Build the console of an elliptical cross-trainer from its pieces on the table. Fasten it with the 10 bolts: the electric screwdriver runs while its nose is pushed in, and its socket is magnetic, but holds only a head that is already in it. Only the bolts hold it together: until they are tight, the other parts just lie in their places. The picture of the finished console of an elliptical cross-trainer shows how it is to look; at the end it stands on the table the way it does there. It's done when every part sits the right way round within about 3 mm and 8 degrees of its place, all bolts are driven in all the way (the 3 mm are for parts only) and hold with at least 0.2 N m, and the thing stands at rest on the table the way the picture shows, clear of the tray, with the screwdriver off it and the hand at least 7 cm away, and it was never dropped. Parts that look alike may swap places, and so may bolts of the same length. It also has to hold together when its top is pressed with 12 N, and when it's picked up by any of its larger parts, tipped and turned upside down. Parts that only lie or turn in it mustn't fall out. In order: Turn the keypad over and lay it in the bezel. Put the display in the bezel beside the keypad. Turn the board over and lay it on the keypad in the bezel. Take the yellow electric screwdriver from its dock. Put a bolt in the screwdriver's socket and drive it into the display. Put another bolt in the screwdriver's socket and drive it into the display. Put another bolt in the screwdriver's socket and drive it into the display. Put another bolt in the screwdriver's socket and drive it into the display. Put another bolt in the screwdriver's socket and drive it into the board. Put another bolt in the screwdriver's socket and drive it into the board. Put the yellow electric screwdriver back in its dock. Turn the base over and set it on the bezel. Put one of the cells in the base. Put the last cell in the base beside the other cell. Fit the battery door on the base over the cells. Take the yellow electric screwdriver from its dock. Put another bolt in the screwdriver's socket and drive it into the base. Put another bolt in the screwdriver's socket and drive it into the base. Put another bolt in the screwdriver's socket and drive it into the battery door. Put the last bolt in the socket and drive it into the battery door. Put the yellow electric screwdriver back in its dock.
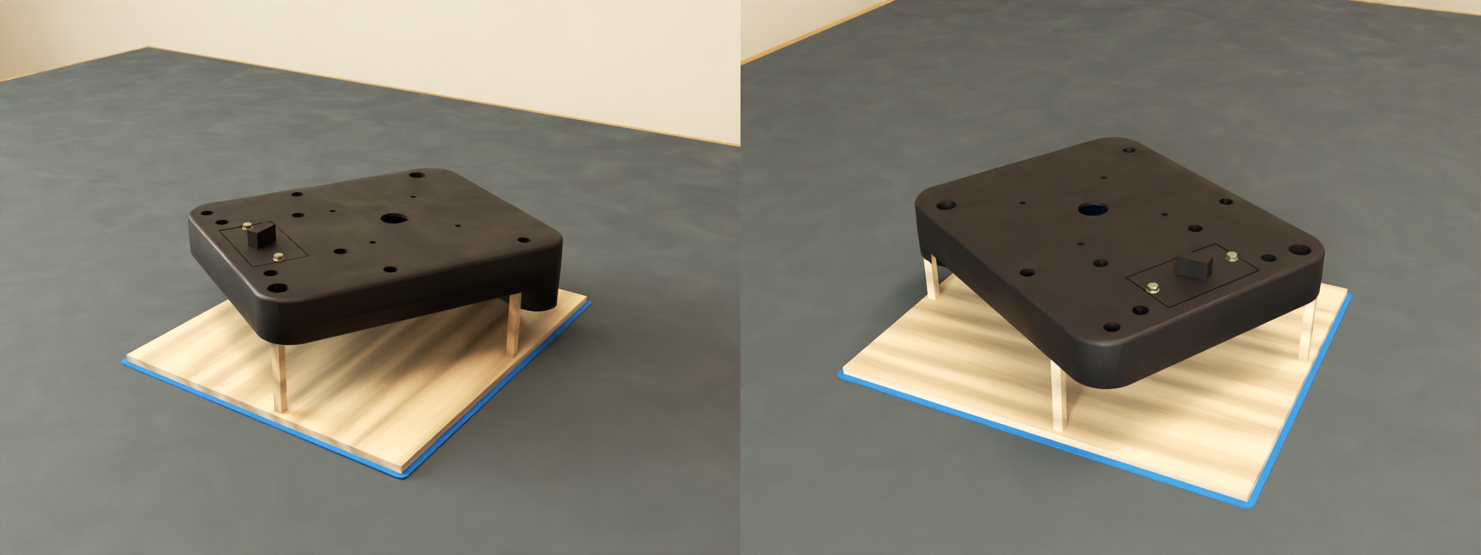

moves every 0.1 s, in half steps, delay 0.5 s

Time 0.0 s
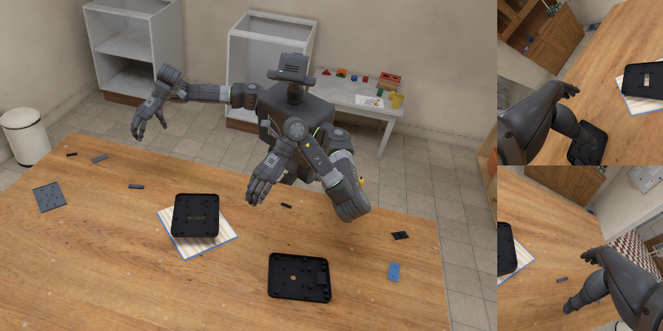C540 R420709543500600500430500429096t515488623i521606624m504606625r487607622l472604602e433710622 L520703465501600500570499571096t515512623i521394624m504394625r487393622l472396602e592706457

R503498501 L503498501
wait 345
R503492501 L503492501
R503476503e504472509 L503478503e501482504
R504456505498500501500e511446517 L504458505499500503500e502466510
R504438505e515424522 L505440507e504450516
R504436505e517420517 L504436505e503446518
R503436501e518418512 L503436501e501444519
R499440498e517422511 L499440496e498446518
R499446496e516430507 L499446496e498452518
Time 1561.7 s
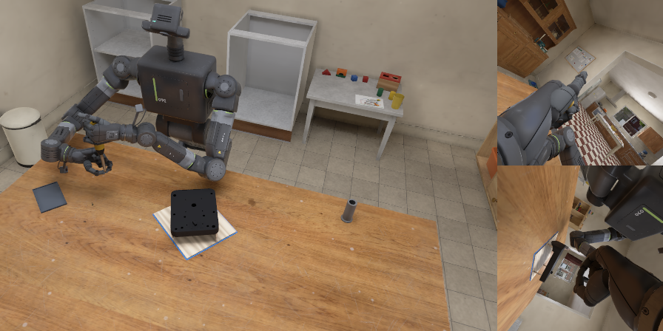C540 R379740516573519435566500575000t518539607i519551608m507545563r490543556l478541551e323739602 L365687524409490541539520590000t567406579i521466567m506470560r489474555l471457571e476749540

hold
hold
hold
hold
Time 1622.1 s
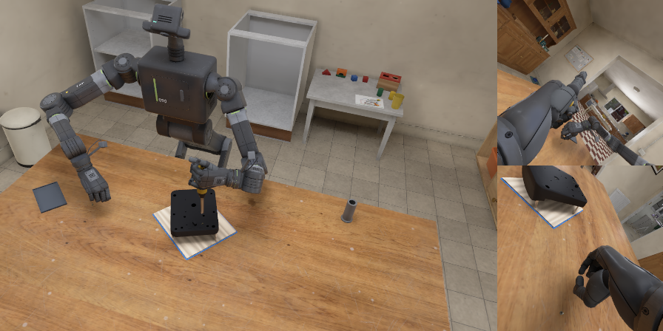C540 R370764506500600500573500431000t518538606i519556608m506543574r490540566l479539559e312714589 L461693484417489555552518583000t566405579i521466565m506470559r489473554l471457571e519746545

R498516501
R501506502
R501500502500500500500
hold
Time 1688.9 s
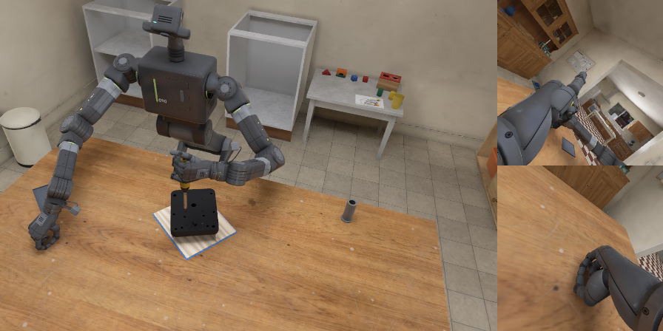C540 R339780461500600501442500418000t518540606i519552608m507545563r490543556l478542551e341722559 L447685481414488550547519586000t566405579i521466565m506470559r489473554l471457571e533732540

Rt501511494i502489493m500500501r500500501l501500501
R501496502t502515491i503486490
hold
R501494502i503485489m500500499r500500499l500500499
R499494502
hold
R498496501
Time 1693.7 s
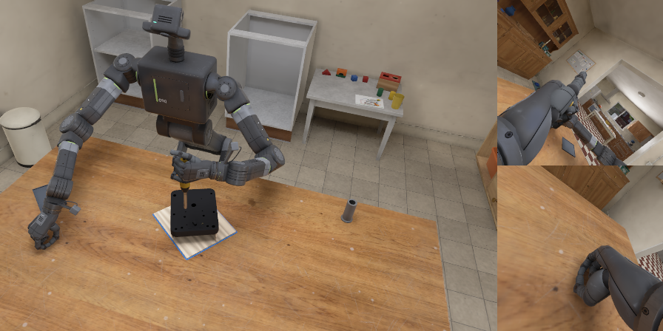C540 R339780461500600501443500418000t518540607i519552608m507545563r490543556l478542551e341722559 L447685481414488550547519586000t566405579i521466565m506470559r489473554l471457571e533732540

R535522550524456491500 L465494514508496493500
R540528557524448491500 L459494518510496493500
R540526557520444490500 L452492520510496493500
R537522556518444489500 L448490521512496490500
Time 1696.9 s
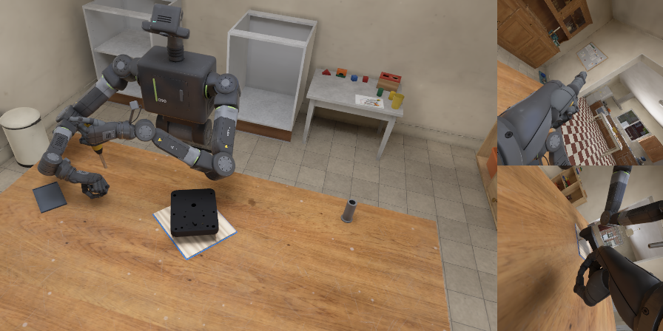C540 R371767511544580459589470535000t518540607i519552608m507545563r490543556l478542551e322735596 L364677510409488540539504592000t566405579i521466565m506470559r489473554l471457571e481728520

R501458527446480485500e499510525 L460500514490510503500
R505458524450480485500 L468508513492508502500
R515462510457484488500 L481518507494504502500
R527468494468488491500 L493520504
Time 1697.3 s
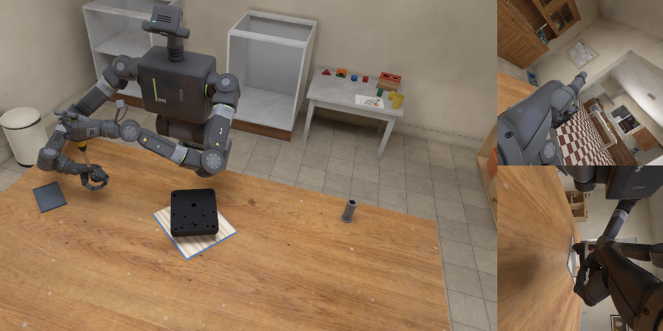C540 R372758515560557445577477560000t518540607i519552608m507545563r490543556l478542551e322738601 L352675514412488547545512588000t566405579i521466565m506470559r489473554l471457571e472723519

R535478484479492493500 L501520502498500499500
R530486481 L503514503
R521492486 L503508503
hold
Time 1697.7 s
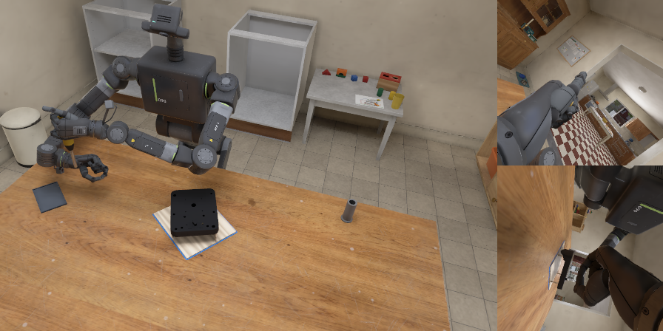C540 R372750520573530438566494575000t518540607i519552608m507545563r490543556l478542551e322740605 L344677517416489553550518584000t566405579i521466565m506470559r489473554l471457571e468719518

hold
R502498501
hold
hold
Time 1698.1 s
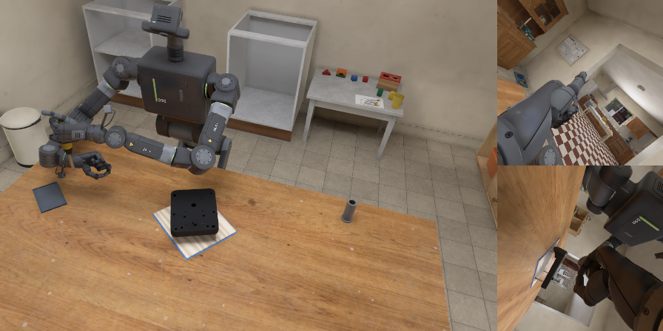C540 R378746517576519439563501578000t518540607i519552608m507545563r490543556l478542551e325742601 L343681517416489553550519584000t566405579i521466565m506470559r489473554l471457571e468721519

hold
hold
hold
hold
hold
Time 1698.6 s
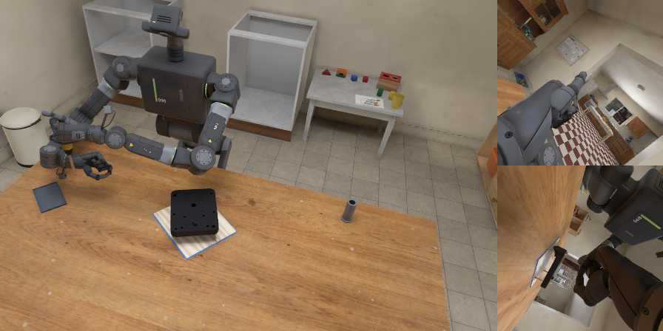C540 R379745516576519438563500578000t518540607i519552608m507545563r490543556l478542551e326742601 L343681517416489553550519584000t566405579i521466565m506470559r489473554l471457571e468721519

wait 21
L516500506500498500500
L533504513500494500500
L551508518500490500500
L562508521498486501500
L567510522498484499500
L567512524498484499500e534562544
L561510522500486500500
L554510520500488500500
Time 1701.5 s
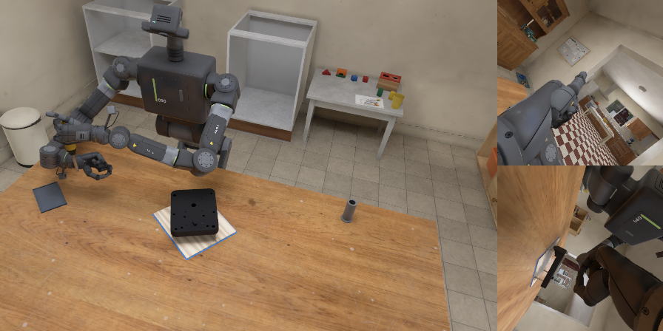C540 R379746516576519438563500578000t518540607i519552608m507545563r490543556l478542551e326742601 L348682519414489550548519586000t566405579i521466565m506470559r489473554l471457571e470728522

L537510514500492500500
L524510510
L512506505498498501500
hold
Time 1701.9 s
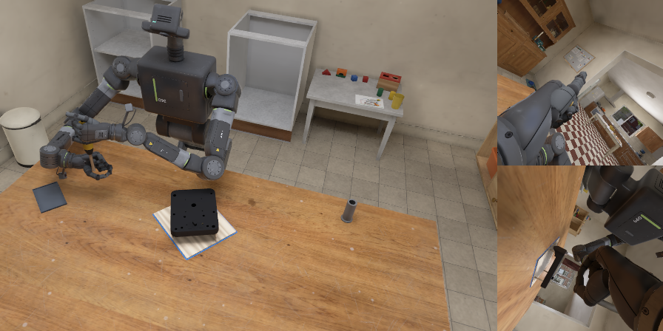C540 R379745516576519438563500578000t518540607i519552608m507545563r490543556l478542551e326742601 L360685522409489540538519590000t566405579i521466565m506470559r489473554l471457571e477741531

hold
hold
hold
L503496503499500498500
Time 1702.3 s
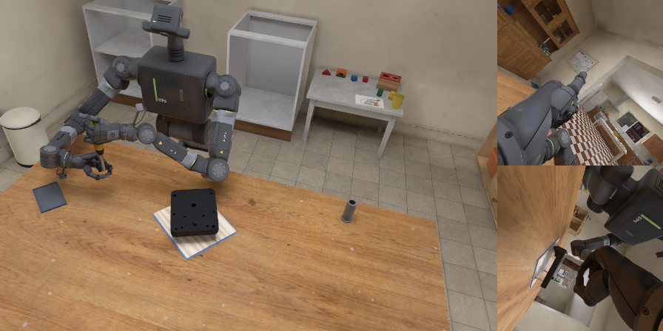C540 R379745516576519438563500578000t518540607i519552608m507545563r490543556l478542551e326742601 L365687524408489537534519592000t566405579i521466565m506470559r489473554l471457571e480746536

hold
hold
hold
hold
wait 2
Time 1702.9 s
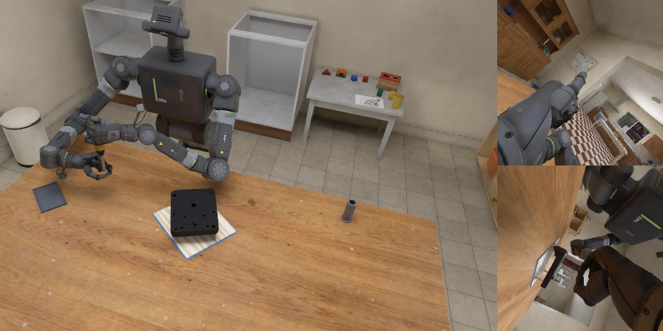C540 R379745516576519438563500578000t518540607i519552608m507545563r490543556l478542551e326742601 L365687524408489536534519592000t566405579i521466565m506470559r489473554l471457571e480746536

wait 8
R502490501500498500500
R502484501500496500500
R504480501500496500500
R504482501500496500500
R504486499500496500500
R502488499
R502492501
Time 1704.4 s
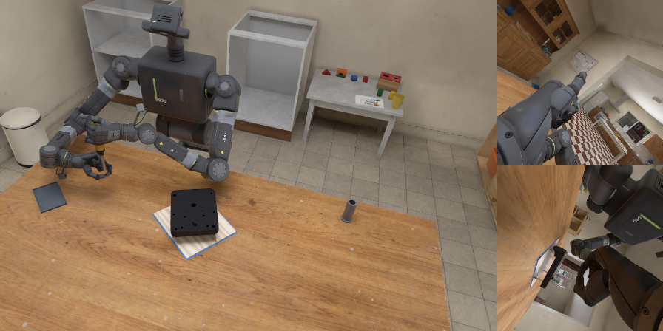C540 R379744516577519439562500579000t518540607i519552608m507545563r490543556l478542551e326741600 L365687524408489536534519592000t566405579i521466565m506470559r489473554l471457571e480746536

R501492504
R501494502
R500494500
R502494501
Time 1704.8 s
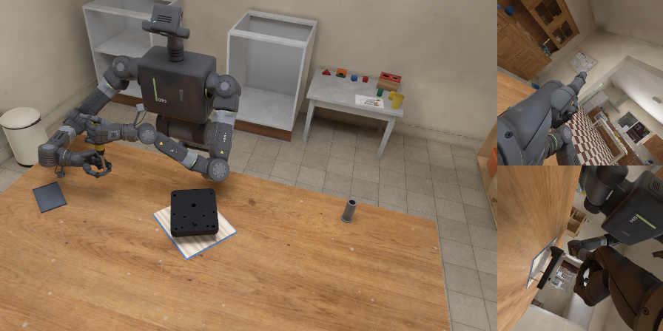C540 R379742516579519441560500580000t518540607i519552608m507545563r490543556l478542551e325740598 L365687524407489536534519592000t566405579i521466565m506470559r489473554l471457571e480746536

hold
hold
hold
R502496501
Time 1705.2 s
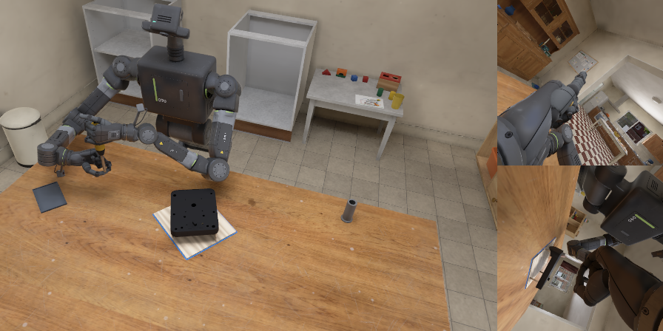C540 R379741516579519441560500580000t518540607i519552608m507545563r490543556l478542551e325740598 L365687524408489536534519592000t566405579i521466565m506470559r489473554l471457571e480746536

hold
hold
Ri504484488
hold
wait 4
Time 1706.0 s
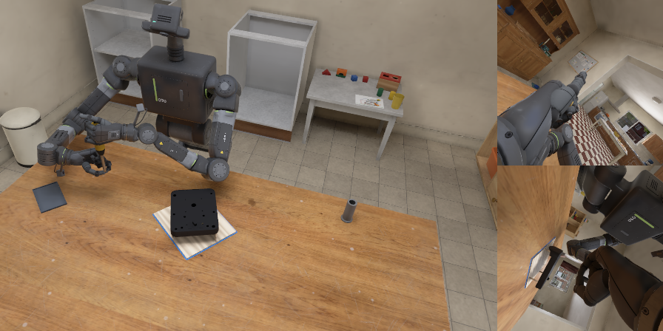C540 R379740516579519441560500580000t518540607i519552608m507545563r490543556l478542551e325740598 L365687524408489536534519592000t566405579i521466565m506470559r489473554l471457571e480746536

hold
hold
hold
R502500501
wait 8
R502496501
R502494501
hold
R501494502
L502496501
R502496499
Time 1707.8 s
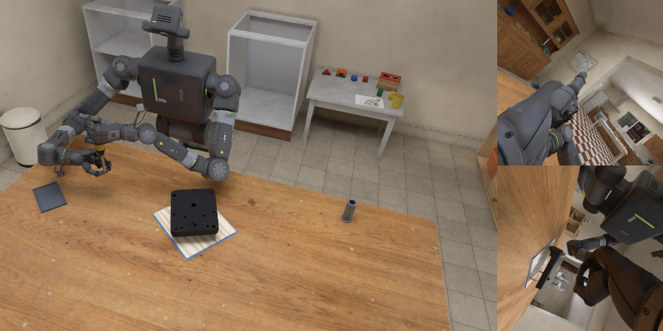C540 R379741516579519441560500580000t518540607i519552608m507545563r490543556l478542551e325740598 L365687524408489536534519592000t566405579i521466565m506470559r489473554l471457571e480746536

hold
hold
hold
hold
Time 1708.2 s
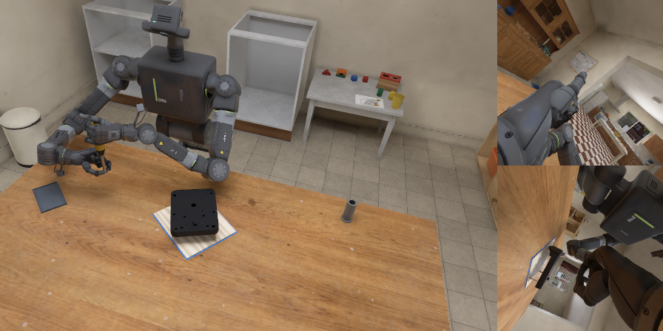C540 R379740516579519441560500580000t518540607i519552608m507545562r490543556l478542551e325740598 L365687524408489536534519592000t566405579i521466565m506470559r489473554l471457571e480746536

R503498503
hold
hold
hold
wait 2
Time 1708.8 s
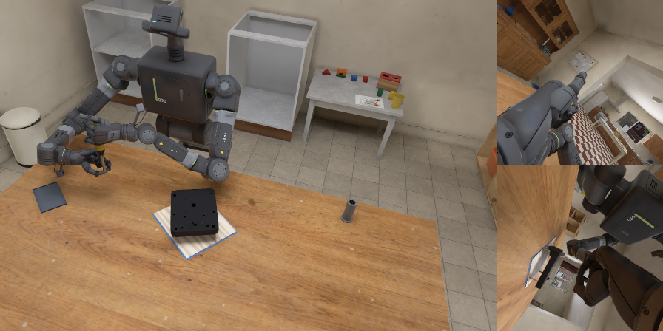C540 R379740516579519441560500580000t518540607i519552608m507545562r490543556l478542551e325740598 L365687524408489536534520592000t566405579i521466565m506470559r489473554l471457571e480746536

hold
hold
hold
hold
R502498499
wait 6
